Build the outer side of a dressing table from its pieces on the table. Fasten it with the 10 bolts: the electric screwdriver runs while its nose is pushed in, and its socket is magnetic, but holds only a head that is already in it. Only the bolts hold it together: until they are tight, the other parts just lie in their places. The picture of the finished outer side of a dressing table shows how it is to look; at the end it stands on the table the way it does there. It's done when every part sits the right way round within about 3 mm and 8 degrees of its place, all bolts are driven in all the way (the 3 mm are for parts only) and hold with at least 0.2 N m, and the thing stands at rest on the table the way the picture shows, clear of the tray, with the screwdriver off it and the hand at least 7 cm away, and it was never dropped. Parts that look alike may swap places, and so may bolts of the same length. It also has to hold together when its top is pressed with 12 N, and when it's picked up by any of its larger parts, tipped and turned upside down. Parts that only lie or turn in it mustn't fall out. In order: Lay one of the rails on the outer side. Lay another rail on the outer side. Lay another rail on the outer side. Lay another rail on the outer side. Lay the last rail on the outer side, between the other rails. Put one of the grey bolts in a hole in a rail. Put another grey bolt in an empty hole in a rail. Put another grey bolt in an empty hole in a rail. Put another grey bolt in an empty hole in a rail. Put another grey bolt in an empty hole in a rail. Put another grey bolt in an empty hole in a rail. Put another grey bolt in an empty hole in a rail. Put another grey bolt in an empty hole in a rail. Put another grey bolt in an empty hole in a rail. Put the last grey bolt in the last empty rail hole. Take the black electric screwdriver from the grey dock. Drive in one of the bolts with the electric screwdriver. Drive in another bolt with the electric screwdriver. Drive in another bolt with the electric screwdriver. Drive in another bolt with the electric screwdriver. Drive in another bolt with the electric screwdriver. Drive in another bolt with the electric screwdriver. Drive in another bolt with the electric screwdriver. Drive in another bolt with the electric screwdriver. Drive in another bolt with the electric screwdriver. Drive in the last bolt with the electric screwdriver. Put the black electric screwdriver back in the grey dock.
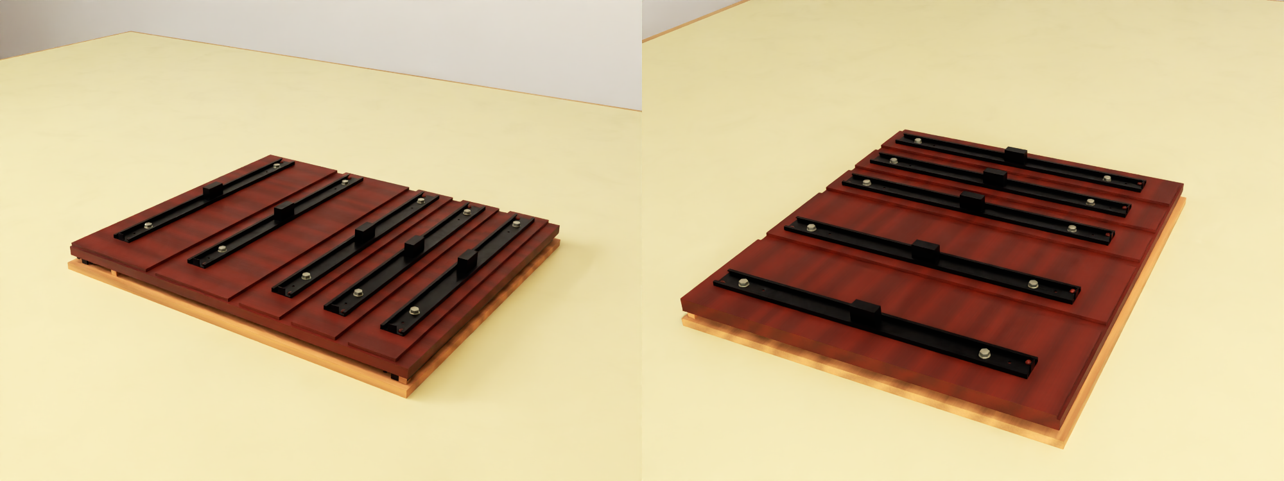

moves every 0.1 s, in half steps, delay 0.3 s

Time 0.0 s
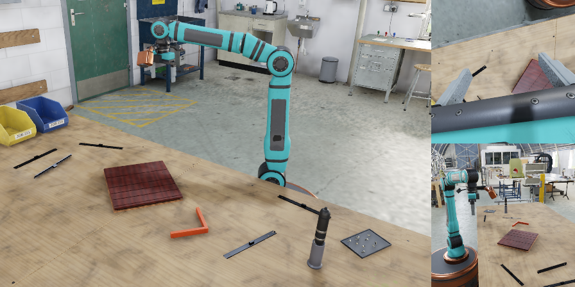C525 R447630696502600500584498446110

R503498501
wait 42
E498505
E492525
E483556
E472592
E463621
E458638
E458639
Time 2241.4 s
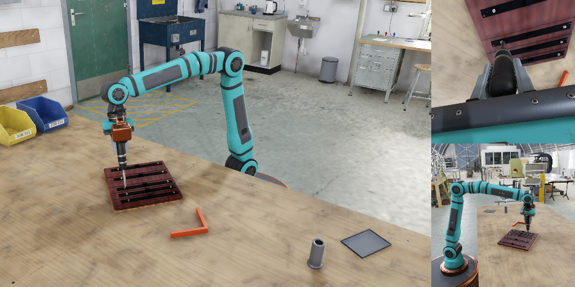C525 R418673587509598484593497537033

R502496501
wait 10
R502498501
hold
R502500501
R502500501
R502502501
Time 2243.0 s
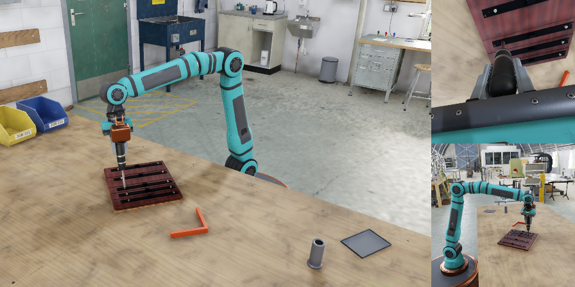C525 R418673586509598484593497537033

R503502499
R503502499
R503502499
hold
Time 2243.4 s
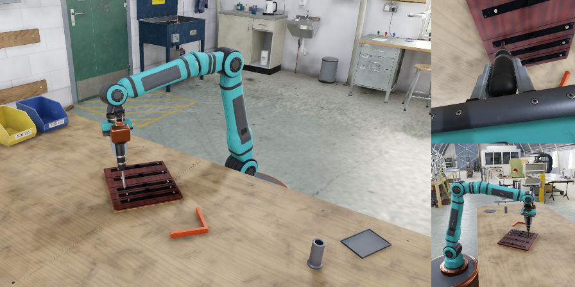C525 R418674586509598484593497537033

R503504499
hold
hold
hold
hold
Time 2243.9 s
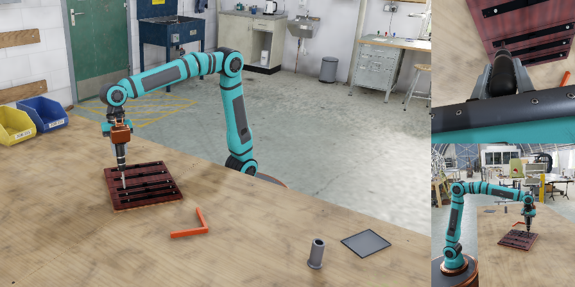C525 R418675586509598484593497537033

hold
hold
hold
hold
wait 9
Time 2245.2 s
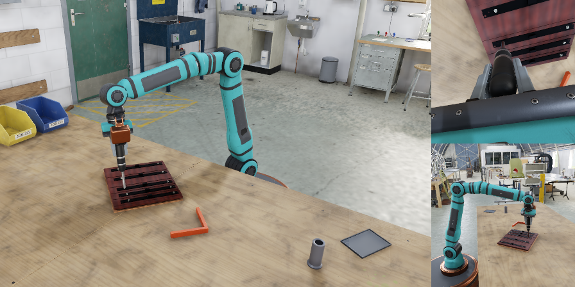C525 R418675586509598484593497537033

hold
hold
hold
hold
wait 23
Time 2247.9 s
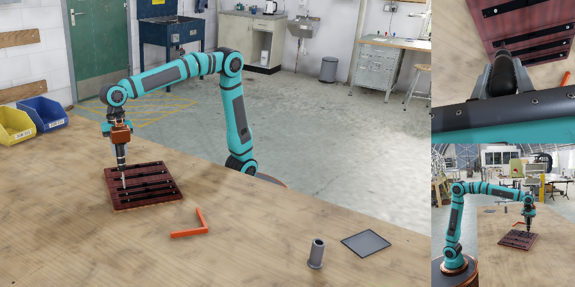C525 R418675586509598484593497537033

hold
R506500496504500501500
R508498490509500506500
R516496483515502510500
R520496476521500513500
R521498474521500513500
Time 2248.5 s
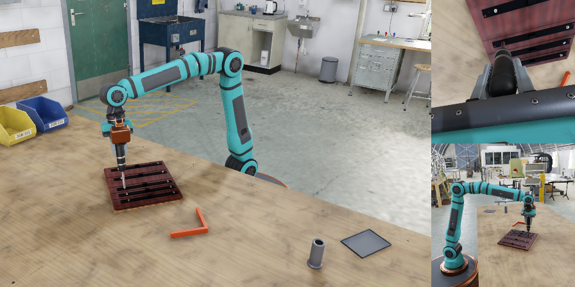C525 R418675586509598484593497537033

R517500479520500510500
R512504485
R507506494
R504510500
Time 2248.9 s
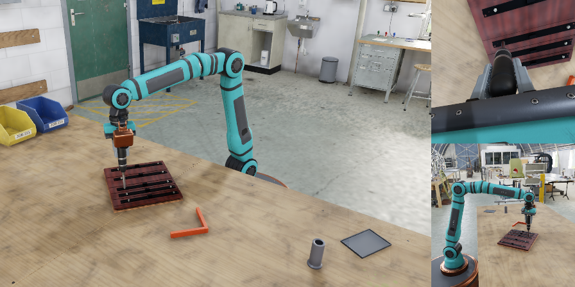C525 R420674583504600493593499536033

R502512501
R502512501
R502512501
hold
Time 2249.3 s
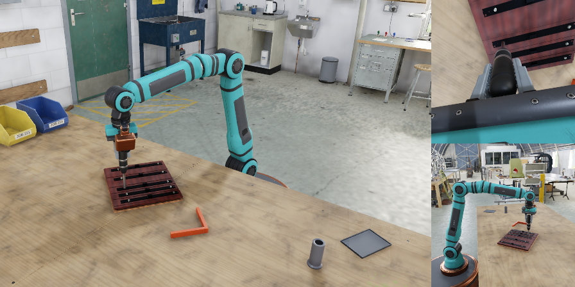C525 R421675581500600499593501536033

R502510501
hold
hold
hold
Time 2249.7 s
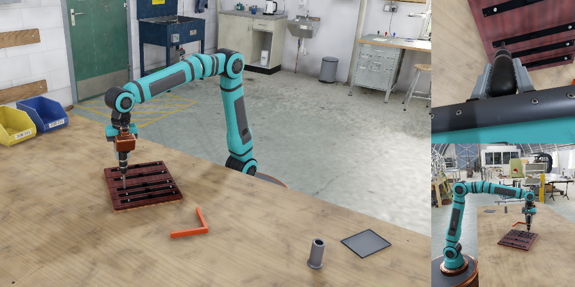C525 R421675581500600499593501536033

hold
hold
hold
hold
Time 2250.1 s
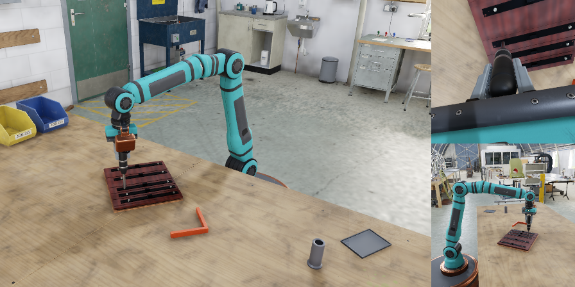C525 R421675581500600500593500536033

hold
hold
hold
hold
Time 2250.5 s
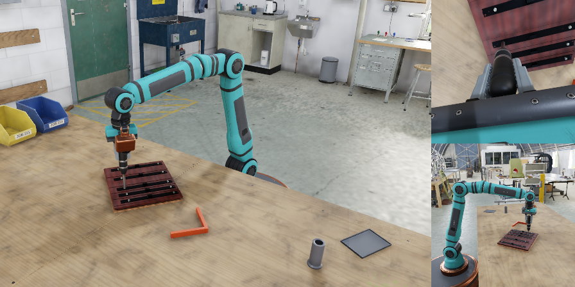C525 R421675581500600500593500536033

hold
hold
hold
hold
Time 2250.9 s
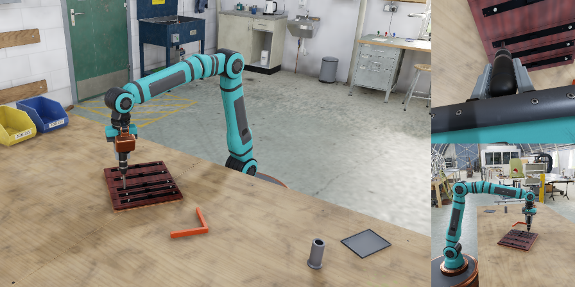C525 R421676581500600500593500536033

hold
hold
hold
hold
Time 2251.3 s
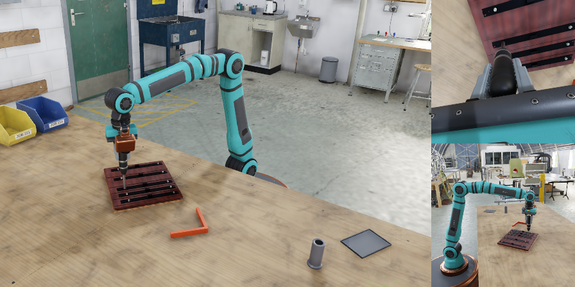C525 R421676581500600500593500536033

hold
R502506501502500501500
hold
hold
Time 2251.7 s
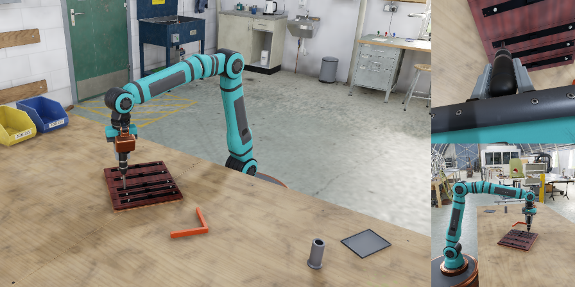C525 R421676581500600499593500536032

R501504503
hold
hold
hold
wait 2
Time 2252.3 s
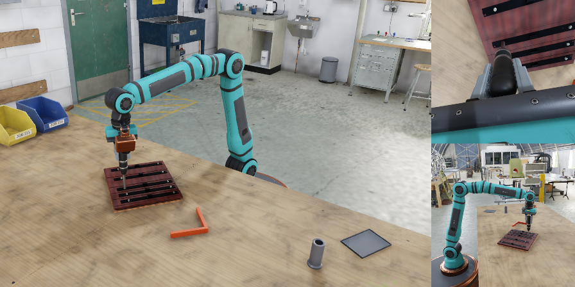C525 R421676581500600500593501536033

hold
hold
hold
hold
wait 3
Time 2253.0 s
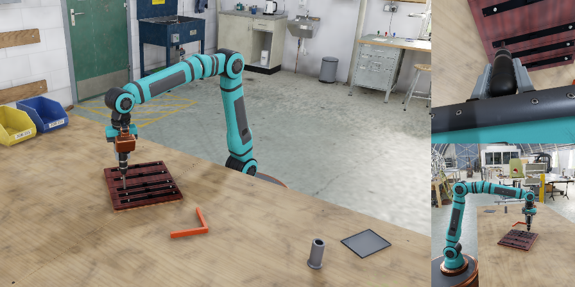C525 R421676581500600499593501536033

hold
hold
hold
hold
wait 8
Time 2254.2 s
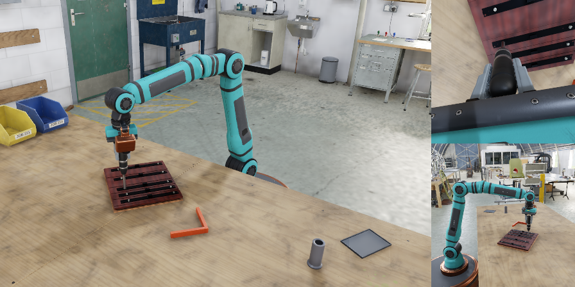C525 R421676581500600499593501536033

hold
hold
hold
hold
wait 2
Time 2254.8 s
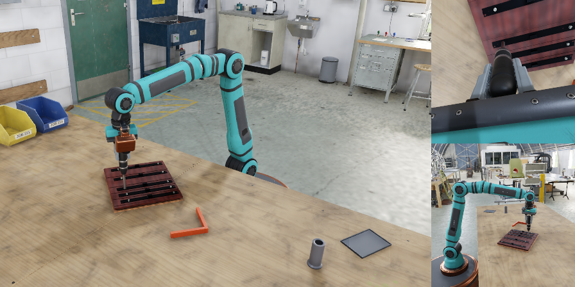C525 R421676581500600500593501536033

hold
hold
hold
hold
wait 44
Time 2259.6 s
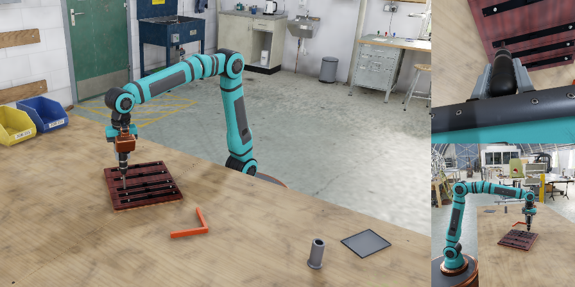C525 R421676581500600500593501536033

hold
hold
hold
hold
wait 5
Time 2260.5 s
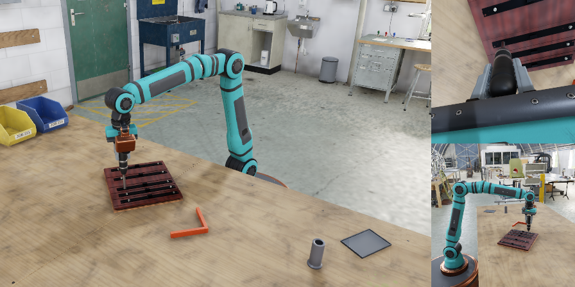C525 R421676581500600500593501536033

hold
hold
hold
hold
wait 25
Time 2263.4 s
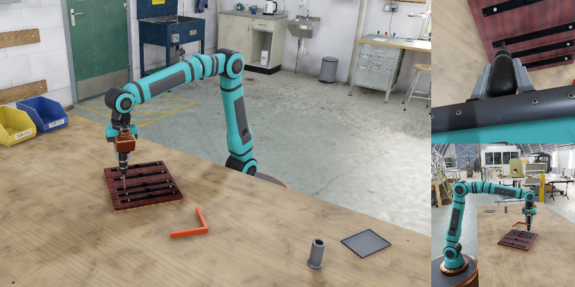C525 R421676581500600500593501536033

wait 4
R501498503
R500478504
R496460516
R487454551
R481458583
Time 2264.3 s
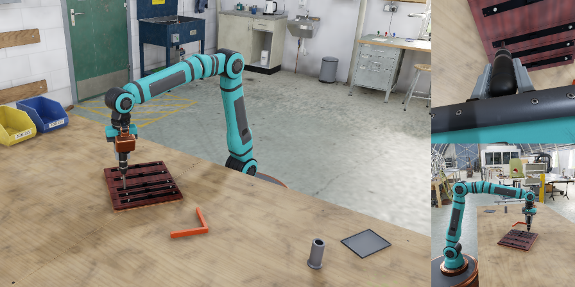C525 R421675581500600500593500536033

R480476600
R483492594
R488504570
R493508545
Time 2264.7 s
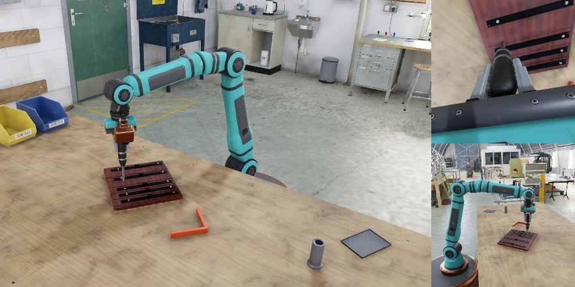C525 R419669589500600500593500536033

R498512523
R501512509
R502508501
R503504497
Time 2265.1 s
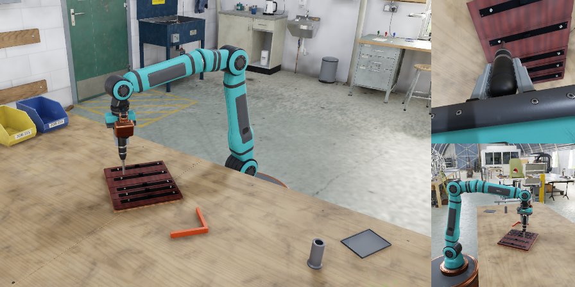C525 R416670601500600500593500536033

hold
hold
hold
hold
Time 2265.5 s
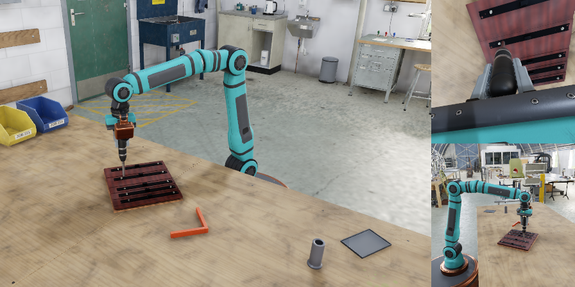C525 R416672601500600500593500536033

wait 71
R502496501
R496496499
R490496494
R486498492498500499500
R488500493
R493500495
hold
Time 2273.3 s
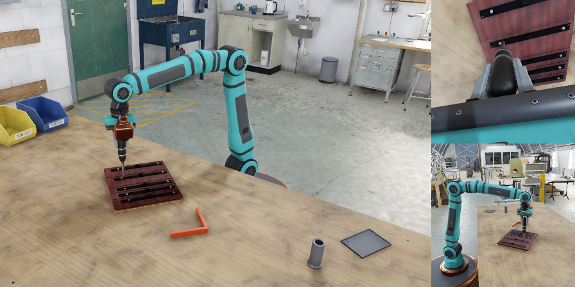C525 R416673601500600500593500536033

R501498498
R502500501
R504500501
R504502501
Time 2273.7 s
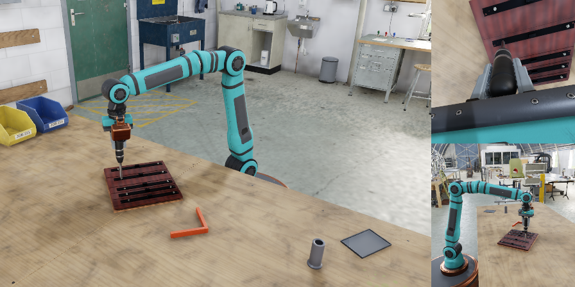C525 R414673599500600499593500536033

R504504501
R504506501
hold
R504504501
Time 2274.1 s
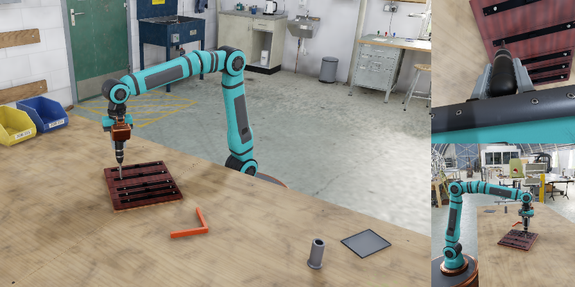C525 R414674599500600499593500536033

R504504501
hold
R504506501
R502508501
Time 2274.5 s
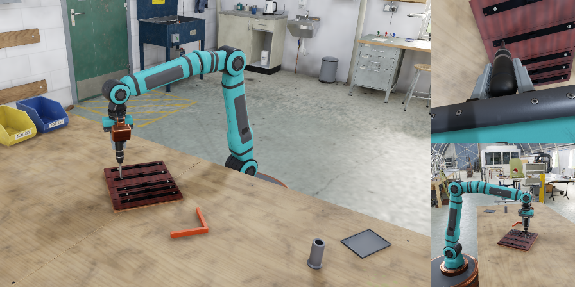C525 R414674599500600499593501536033

R501510503
R502512501
R501514498
R500514500
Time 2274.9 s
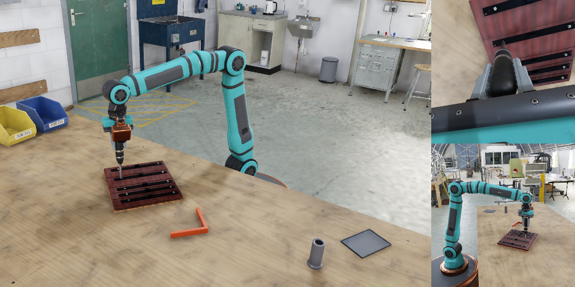C525 R413674599499600499593501536033

hold
R502510501
hold
hold
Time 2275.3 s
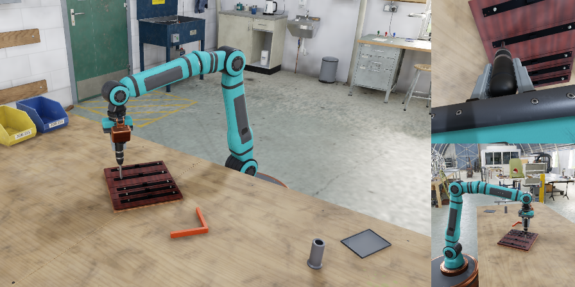C525 R413675599500600500593500536033

hold
hold
hold
hold
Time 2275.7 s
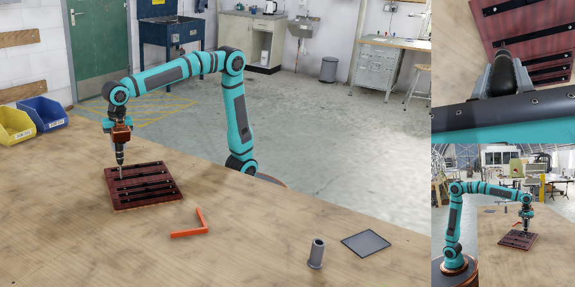C525 R413675599500600500593500536033

hold
hold
hold
hold
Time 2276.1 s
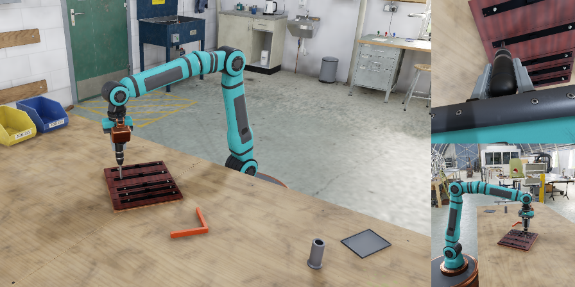C525 R413676599500600500593500536033

hold
hold
hold
hold
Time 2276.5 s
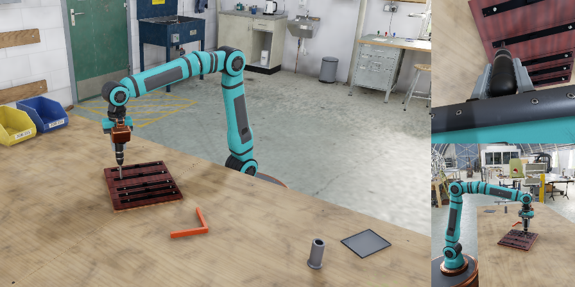C525 R413676599500600500593500536033

hold
hold
hold
hold
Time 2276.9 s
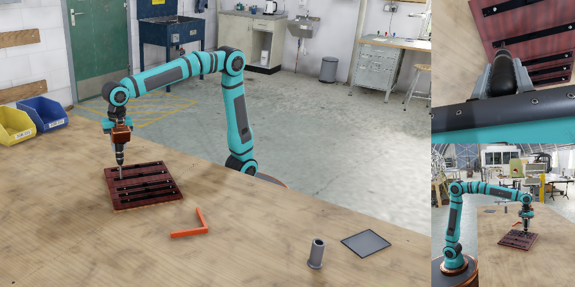C525 R413676599500600500593500536033

hold
hold
hold
hold
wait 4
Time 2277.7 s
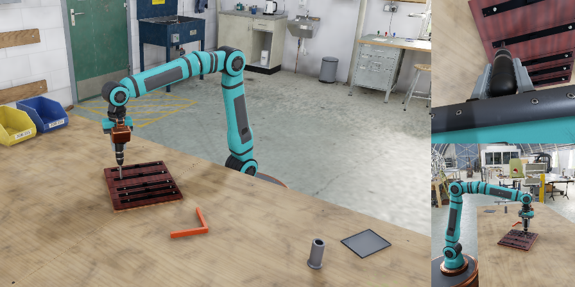C525 R413676599500600500593500536033

hold
hold
hold
hold
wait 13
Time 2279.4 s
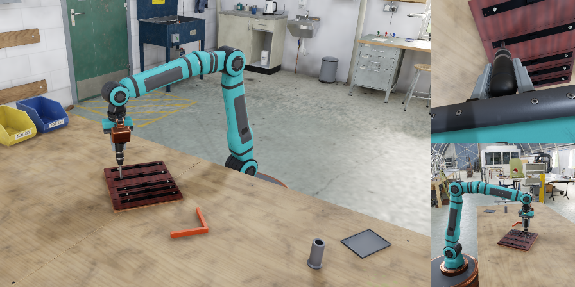C525 R413676599500600500593500536033

hold
hold
hold
hold
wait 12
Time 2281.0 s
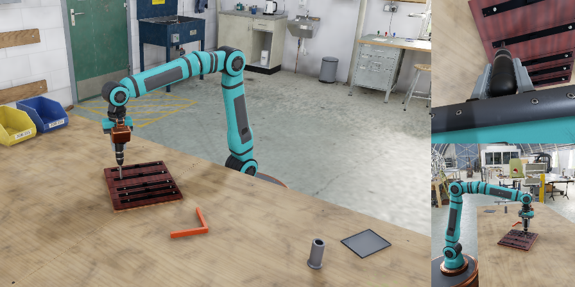C525 R413676599500600500593500536033

hold
hold
hold
hold
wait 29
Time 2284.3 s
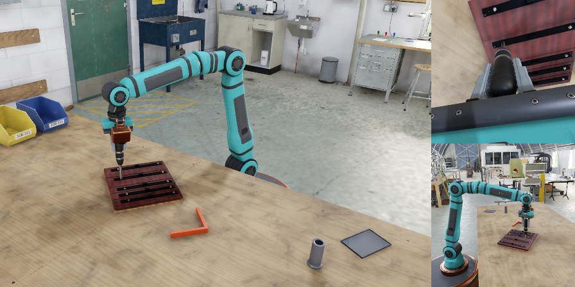C525 R413676599500600500593500536033

hold
hold
hold
hold
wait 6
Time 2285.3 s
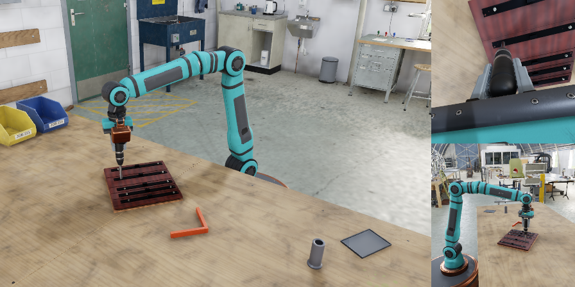C525 R413676599500600500593500536033

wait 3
R502498501
R501476503
R498458516
R487454549
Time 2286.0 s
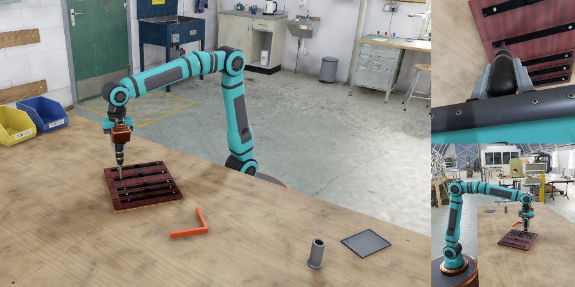C525 R413676599500600500593500536033

R481458581
R479474597
R484490590502500501500
R489502567
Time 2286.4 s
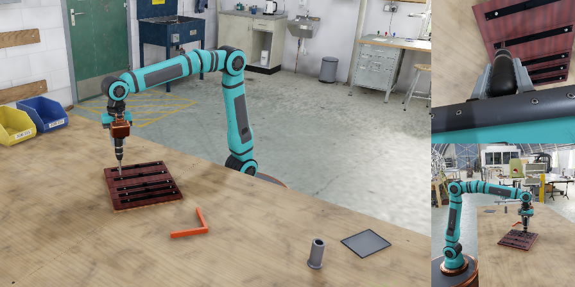C525 R412670604500600499593500536033

R494508543
R498510521
R501510509
R503508503
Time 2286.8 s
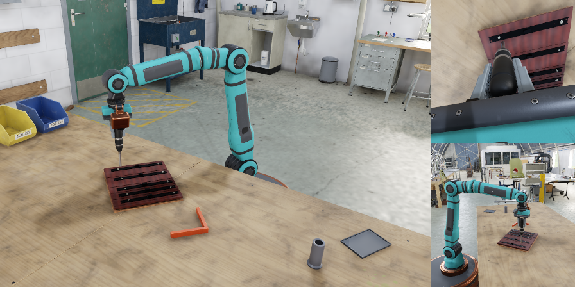C525 R409669618500600499593500536033

R504506501
hold
hold
hold
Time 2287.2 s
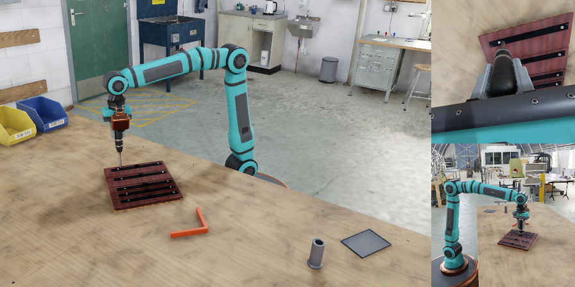C525 R409672619500600500593500536033

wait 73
R498496499
R491496496
R487498495
R488500493
R493500495
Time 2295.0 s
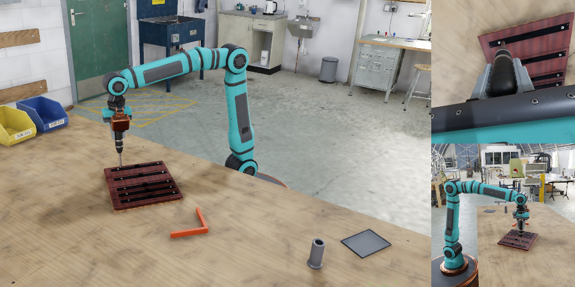C525 R408672619500600500593500536033

R496500499
R500500500
R499500502
R502500501
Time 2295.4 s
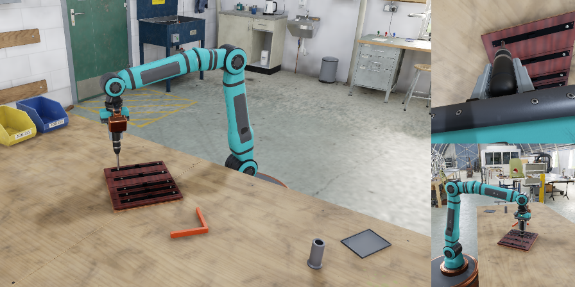C525 R406673618500600500593500536033

R502502501
hold
R504502501
R504504501
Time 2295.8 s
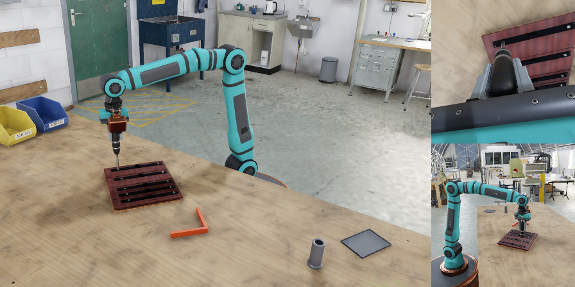C525 R406674618500600500593500536033

hold
hold
hold
R503504499
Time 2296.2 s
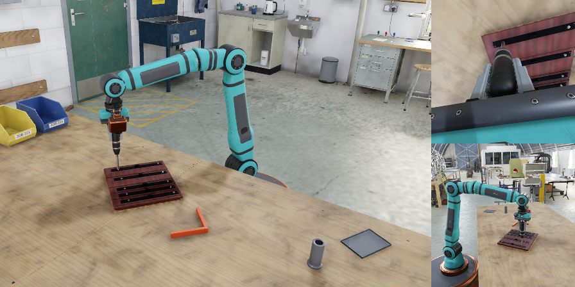C525 R406674618500600500593500536033

R503506499
R503510497
R503510499
R503512499
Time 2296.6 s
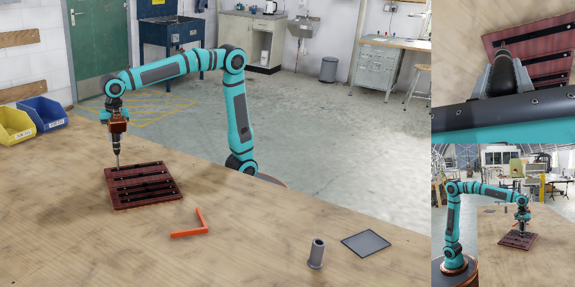C525 R406674618500600500593500536033

hold
R500510500
hold
hold
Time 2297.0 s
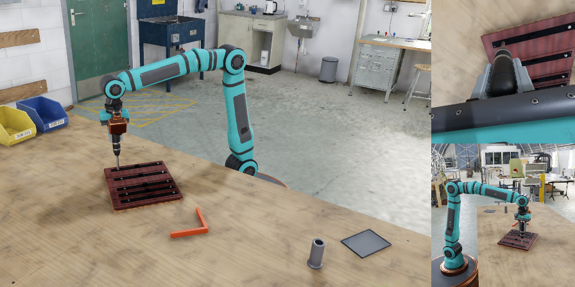C525 R406675618500600500593500536033

R503510499
hold
hold
hold
